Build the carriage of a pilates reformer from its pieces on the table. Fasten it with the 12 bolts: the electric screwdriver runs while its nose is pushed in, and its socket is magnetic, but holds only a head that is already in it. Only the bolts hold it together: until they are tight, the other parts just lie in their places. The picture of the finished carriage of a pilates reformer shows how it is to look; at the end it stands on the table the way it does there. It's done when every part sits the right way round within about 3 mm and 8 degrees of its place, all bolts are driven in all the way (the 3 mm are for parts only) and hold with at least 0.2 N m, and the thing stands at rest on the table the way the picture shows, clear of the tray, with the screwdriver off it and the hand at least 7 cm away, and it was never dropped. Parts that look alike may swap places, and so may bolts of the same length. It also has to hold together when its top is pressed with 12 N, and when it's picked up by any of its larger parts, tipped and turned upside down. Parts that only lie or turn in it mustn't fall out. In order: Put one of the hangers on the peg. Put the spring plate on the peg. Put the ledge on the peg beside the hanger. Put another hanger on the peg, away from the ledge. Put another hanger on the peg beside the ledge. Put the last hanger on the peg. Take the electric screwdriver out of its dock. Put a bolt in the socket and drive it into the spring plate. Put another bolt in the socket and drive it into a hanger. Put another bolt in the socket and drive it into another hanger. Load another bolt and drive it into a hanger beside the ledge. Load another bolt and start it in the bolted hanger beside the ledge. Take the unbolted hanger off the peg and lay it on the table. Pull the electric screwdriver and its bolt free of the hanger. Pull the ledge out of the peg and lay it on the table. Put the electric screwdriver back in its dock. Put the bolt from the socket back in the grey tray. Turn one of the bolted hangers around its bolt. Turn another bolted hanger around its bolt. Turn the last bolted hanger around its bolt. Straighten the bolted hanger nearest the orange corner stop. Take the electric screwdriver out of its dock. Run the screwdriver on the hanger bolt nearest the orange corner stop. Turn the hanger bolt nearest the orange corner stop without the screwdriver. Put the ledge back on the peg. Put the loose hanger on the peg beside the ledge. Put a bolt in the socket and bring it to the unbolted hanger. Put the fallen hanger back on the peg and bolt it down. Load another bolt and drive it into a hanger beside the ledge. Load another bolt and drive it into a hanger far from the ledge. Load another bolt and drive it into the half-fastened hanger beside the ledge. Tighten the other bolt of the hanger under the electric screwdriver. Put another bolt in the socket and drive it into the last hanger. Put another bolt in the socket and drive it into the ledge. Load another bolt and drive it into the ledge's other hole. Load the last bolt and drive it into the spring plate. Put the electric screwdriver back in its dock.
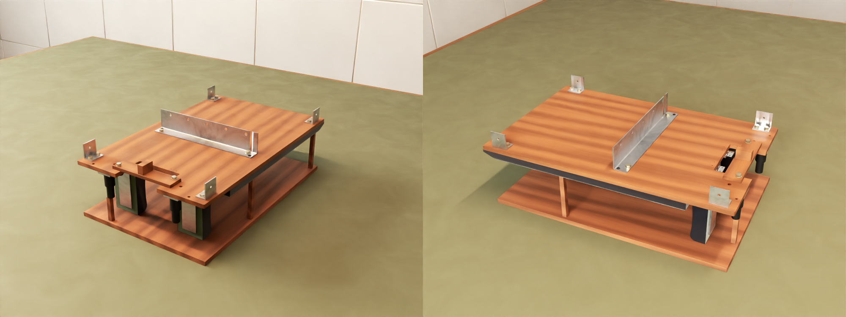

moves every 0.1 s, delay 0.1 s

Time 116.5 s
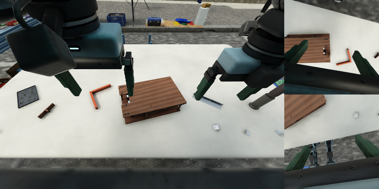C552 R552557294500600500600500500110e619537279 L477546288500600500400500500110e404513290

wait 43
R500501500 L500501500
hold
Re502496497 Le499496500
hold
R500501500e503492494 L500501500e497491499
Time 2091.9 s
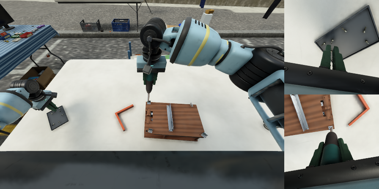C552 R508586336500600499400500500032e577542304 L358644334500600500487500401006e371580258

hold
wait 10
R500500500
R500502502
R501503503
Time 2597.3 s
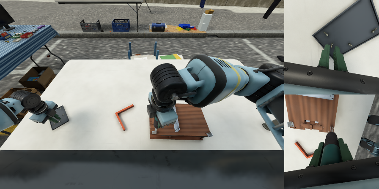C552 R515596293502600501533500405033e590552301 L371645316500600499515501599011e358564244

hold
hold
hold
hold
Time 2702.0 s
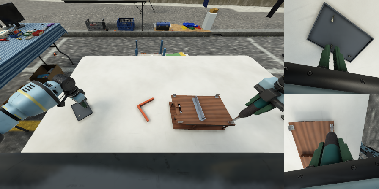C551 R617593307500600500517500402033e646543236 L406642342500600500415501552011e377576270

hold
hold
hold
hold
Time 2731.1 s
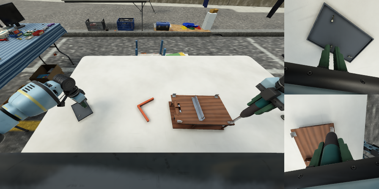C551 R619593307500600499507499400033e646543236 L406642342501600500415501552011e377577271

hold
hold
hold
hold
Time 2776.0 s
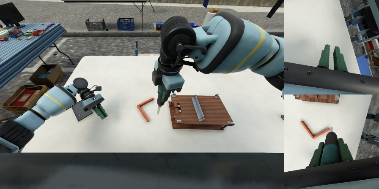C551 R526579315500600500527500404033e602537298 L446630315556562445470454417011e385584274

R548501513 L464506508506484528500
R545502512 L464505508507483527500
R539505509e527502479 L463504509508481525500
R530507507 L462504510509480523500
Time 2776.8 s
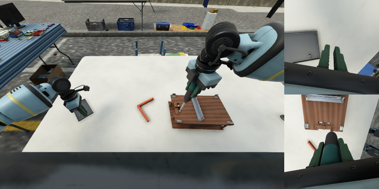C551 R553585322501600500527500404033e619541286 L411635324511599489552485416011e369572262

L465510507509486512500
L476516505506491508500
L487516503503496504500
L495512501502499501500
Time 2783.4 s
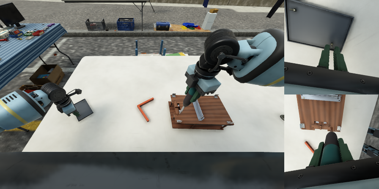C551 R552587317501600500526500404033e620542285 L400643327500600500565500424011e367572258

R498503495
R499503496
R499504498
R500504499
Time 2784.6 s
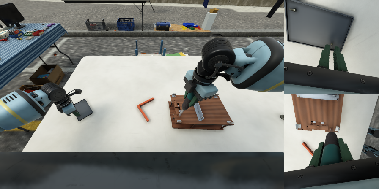C551 R551591316501600500526500404033e621544285 L400643327500600500565500424011e367572258

R500501500
R500499500
hold
hold
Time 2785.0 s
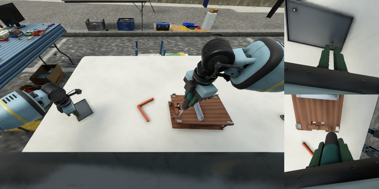C551 R551591316501600500526500404033e621544285 L400643327500600500565500424011e367572259

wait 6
R500498500
R500496500
R500492500
R500487501
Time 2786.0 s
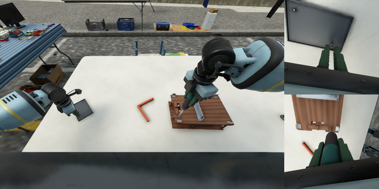C551 R551590316501600500526500404033e621544285 L400643327500600500565500424011e367572258

R501485505
R501489511
R502493513
R502496510
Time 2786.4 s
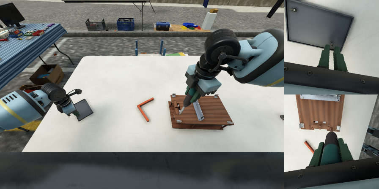C551 R552586319501600500527500404033e620542286 L400643327500600500565500424011e367572259

R501497505
R500498503
R500499502
hold
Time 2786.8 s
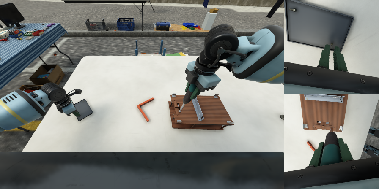C551 R552585321501600500526500404033e619542286 L400643326500600500565500424011e367572258

hold
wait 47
R499500500
R498502499
R498504499
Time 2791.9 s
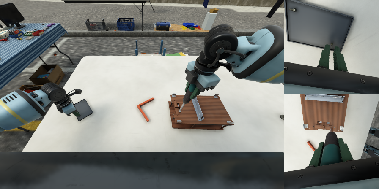C551 R552586321501600500526500404033e619542286 L400643327500600500565500424011e367572258

R499504499
R499504500
R499504500
R500504500
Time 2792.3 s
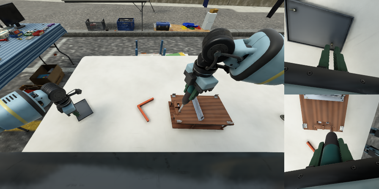C551 R552588321501600500526500404033e619543287 L400643327500600500565500424011e367572258

R500503500
R500502500
R500501500
R500501500
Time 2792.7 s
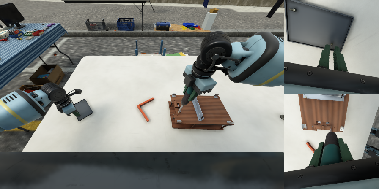C551 R552590321501600500526500404033e619544286 L400643327500600500565500424011e367572258

R500501500
R500501500
R500501500
R500501500
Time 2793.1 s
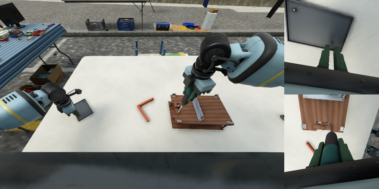C551 R552590321501600500527500404033e619544286 L400643327500600500565500424011e367572258

R500502499
R500499500
hold
hold
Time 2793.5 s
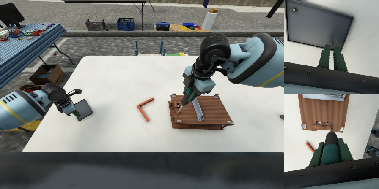C551 R552591321501600500526500404033e619544286 L400643327500600500565500424011e367572259

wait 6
R500499499
hold
R500500500
hold
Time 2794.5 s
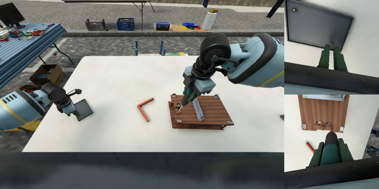C551 R552591321501600500526500404033e619545286 L400643327500600500565500424011e367572258

R500501501
hold
R501500500
R501500499
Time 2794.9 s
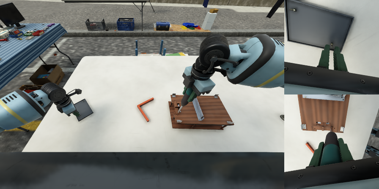C551 R552591321501600500526500404033e619545286 L400643327500600500565500424011e367572258

hold
R500500499
R500500499
R499500499
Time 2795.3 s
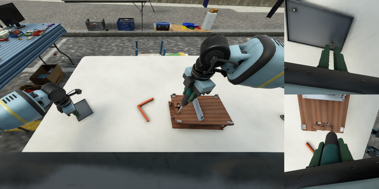C551 R552592321501600500527500404033e619545286 L400643327500600500565500424011e367572258

hold
R499500500
R499500501
R499500502
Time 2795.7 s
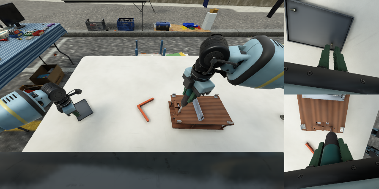C551 R552592321501600500526500404033e619545286 L400643327500600500565500424011e367572258

R500500501
R501500501
R501500500
hold
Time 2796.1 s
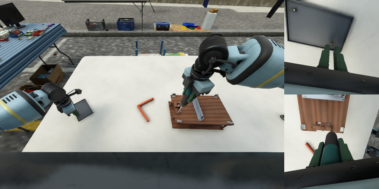C551 R552592322501600500526499404033e619545286 L400643327500600500565500424011e367572258

R500500499
hold
hold
hold
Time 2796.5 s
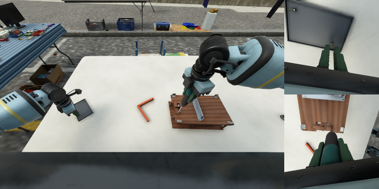C551 R552592321501600500527500404033e619545286 L400643327500600500565500424011e367572258

hold
Re495532500
hold
hold
hold
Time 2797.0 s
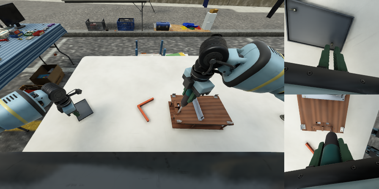C552 R552594319501600500526500404033e618555284 L400645324500600500565500424011e368574256

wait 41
R500501500
R500504500
R500508500
R500507500500501500500
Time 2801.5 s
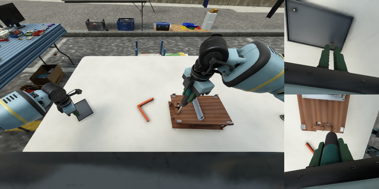C552 R552595319501600500527500404033e618556284 L400645324500600500565500424011e368574256

hold
R500504500
R500504500
hold
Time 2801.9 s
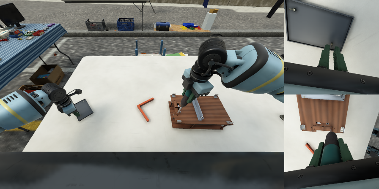C552 R552596319501600500526500403033e618556284 L400645324500600500565500424011e368574256

R500504500
hold
R500504500500501501500
hold
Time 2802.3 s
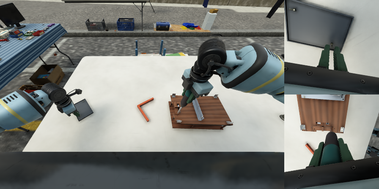C552 R552596319501600500526500403033e618556284 L400645324500600500565500424011e368574256

hold
hold
R500503500
hold
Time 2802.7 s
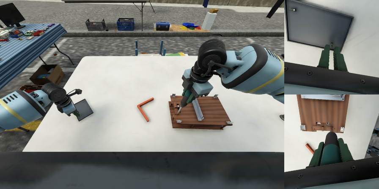C552 R552596319501600501525500403033e618556284 L400645324500600500565500424011e368574256

R500503500
R500503500500501500500
R500502500
R500498500
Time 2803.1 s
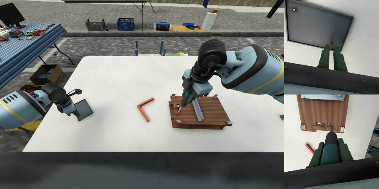C552 R552596319501600501524501403033e619557284 L400645324500600500565500424011e368574256

R500494500
R500495500
R499496500
R499496500500501500500
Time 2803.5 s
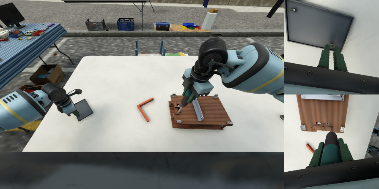C551 R552593321501600500524500403033e618554286 L400643327500600500565500424011e367572259

hold
hold
hold
hold
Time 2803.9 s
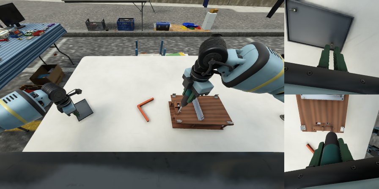C551 R550593320501600500522500402033e615554284 L398643327500600500564500423011e364572260

hold
hold
hold
hold
